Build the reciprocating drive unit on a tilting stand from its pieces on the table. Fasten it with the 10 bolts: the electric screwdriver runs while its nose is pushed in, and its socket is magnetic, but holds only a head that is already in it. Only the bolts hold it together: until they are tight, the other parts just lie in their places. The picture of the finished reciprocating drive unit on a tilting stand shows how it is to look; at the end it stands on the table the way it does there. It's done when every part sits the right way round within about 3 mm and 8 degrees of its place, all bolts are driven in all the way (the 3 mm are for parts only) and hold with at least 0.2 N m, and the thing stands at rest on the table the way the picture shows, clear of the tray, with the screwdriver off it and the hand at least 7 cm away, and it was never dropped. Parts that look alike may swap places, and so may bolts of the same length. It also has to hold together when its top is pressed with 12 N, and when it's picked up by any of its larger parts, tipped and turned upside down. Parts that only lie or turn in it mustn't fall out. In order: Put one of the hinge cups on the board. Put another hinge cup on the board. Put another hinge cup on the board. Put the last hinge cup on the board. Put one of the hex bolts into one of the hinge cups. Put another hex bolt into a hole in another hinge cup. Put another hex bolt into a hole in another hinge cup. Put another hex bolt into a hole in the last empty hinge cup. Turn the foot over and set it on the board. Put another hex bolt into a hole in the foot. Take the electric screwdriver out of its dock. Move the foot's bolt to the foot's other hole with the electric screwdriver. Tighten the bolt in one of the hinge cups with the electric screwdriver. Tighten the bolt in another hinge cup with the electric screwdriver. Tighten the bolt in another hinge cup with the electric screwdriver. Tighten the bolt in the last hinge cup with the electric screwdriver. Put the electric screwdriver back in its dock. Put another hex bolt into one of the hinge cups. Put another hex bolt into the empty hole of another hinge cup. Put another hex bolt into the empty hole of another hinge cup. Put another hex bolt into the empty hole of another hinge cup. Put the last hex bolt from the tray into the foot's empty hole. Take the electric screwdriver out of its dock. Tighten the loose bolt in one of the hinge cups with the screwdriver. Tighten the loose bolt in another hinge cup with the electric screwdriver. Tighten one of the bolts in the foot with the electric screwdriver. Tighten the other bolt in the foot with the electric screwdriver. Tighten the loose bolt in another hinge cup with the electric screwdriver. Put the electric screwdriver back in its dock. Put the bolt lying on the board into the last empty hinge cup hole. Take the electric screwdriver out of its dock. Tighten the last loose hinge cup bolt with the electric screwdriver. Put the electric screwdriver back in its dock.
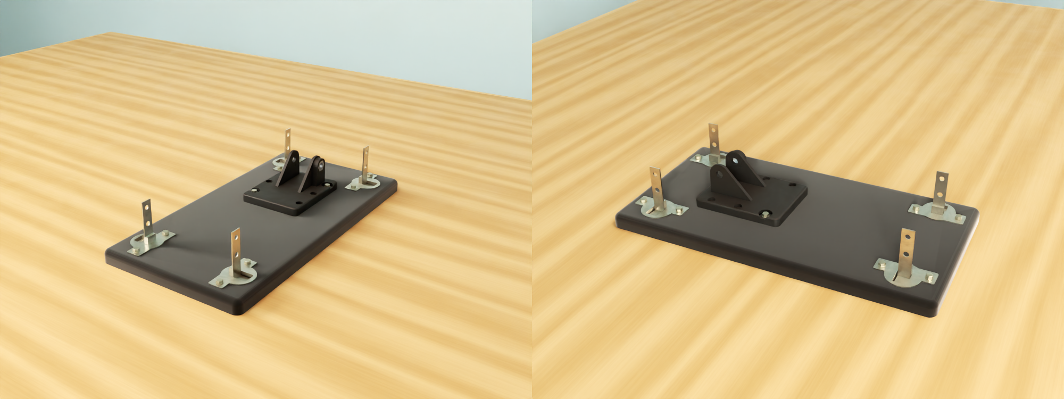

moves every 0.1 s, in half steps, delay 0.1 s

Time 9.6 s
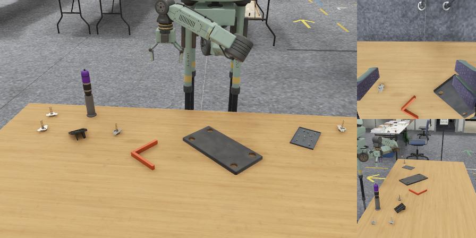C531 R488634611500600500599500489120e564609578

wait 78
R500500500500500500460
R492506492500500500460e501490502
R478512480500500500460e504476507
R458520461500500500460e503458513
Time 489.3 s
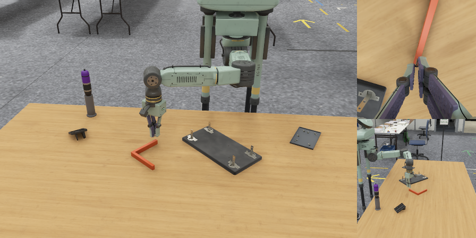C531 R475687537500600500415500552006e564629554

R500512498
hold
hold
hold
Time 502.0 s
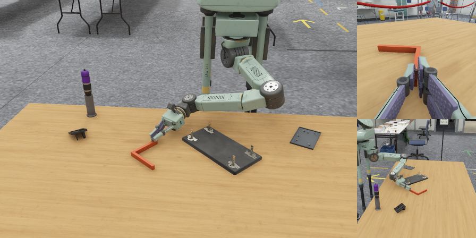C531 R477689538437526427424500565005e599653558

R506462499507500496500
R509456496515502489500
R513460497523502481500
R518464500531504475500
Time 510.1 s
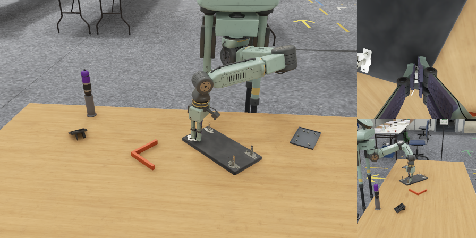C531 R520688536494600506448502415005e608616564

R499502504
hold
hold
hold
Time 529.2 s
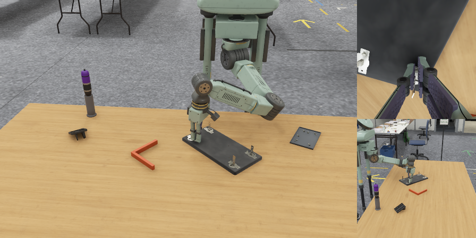C531 R520690537494600506448502415005e600669561

hold
hold
hold
hold
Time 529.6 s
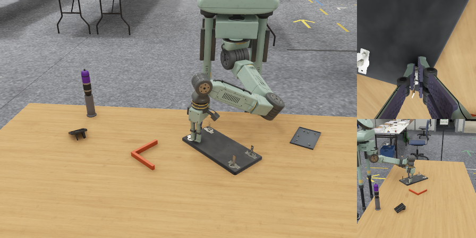C531 R520690537494600506448502415005e600669561

hold
hold
hold
hold
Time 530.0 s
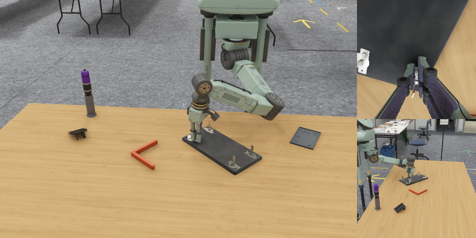C531 R520690537494600506448502415005e600669561

hold
hold
hold
hold
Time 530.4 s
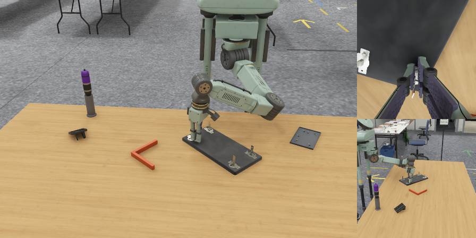C531 R520690537494600506448502415005e600669561

hold
hold
hold
hold
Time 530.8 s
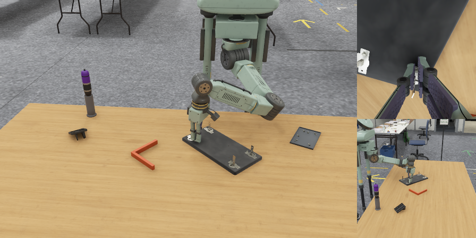C531 R520690537494600506448502415005e600669561

hold
hold
hold
hold
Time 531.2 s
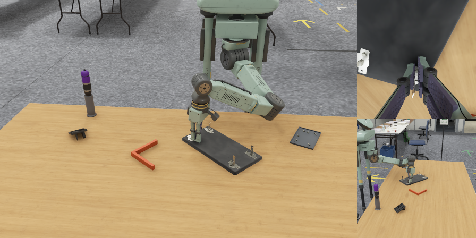C531 R520690537494600506448502415005e600669561

hold
hold
hold
hold
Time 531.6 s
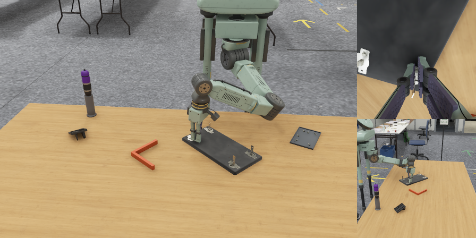C531 R520690537494600506448502415005e600669561

hold
hold
hold
hold
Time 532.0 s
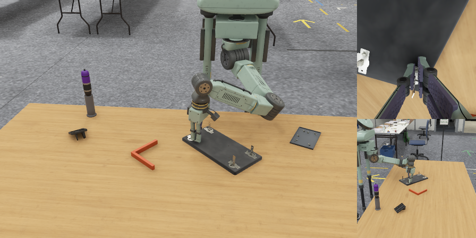C531 R520690537494600506448502415005e600669561

hold
hold
hold
hold
hold
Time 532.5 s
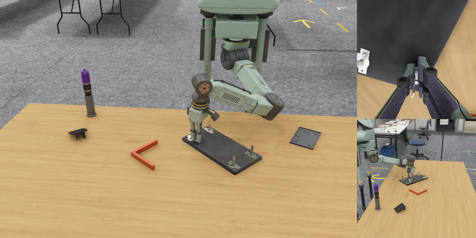C531 R520690537494600506448502415005e600669561

hold
hold
hold
hold
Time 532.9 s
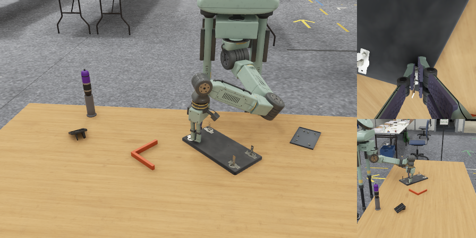C531 R520690537494600506448502415005e600669561

hold
hold
hold
hold
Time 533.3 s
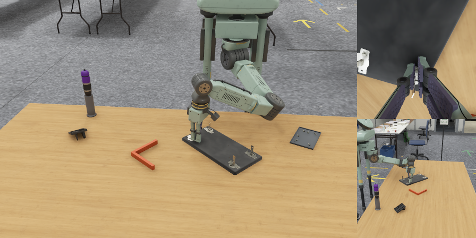C531 R520690537494600506448502415005e600669561

hold
hold
hold
hold
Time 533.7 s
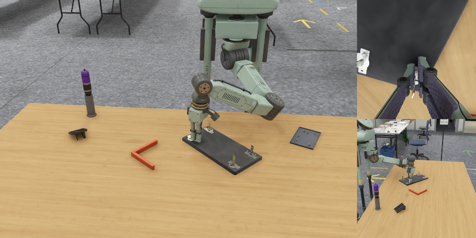C531 R520690537494600506448502415005e600669561

hold
hold
hold
hold
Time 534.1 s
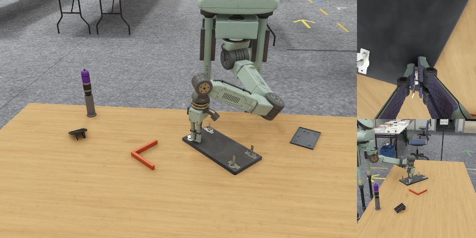C531 R520690537494600506448502415005e600669561

hold
hold
hold
hold
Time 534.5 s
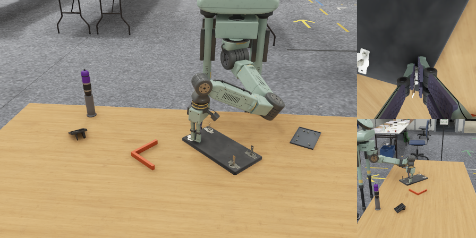C531 R520690537494600506448502415005e600669561

hold
R500502500500500500514
R500502500500500500504
hold
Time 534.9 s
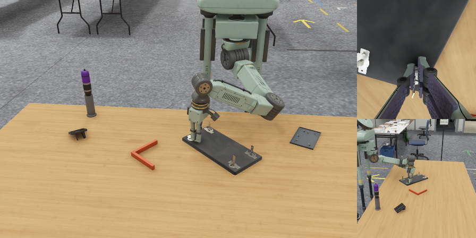C531 R520690537494600506448502415011e600669561

R500498500e502490499
R500492500e507476496
R500478500e511458490
R498462501e513440489
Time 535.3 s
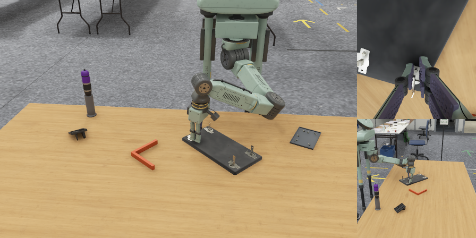C531 R520689537495600506448502415010e601664561

R498440501e513416489
R498428500e513402491
R500434500e512410495
R500450500e508428500
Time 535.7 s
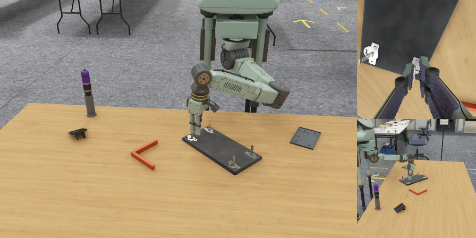C531 R520677537495600506448502415010e604646559

R500472500e506454501
hold
R502502500e504488501
hold
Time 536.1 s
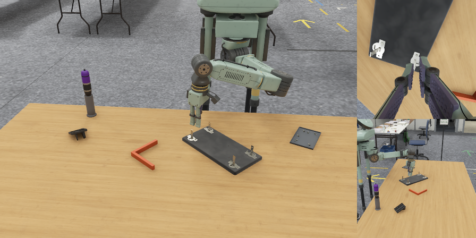C531 R520672537495600506448502415010e605640559

hold
hold
hold
hold
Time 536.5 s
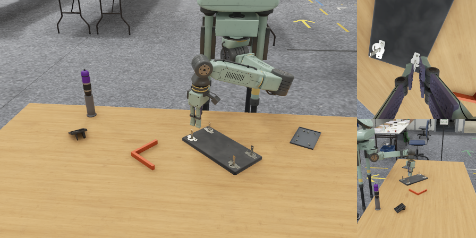C531 R520672537495600506448502415010e605640559

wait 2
R500498500
R500486500
R500470500e498470500
R500460500e500454500
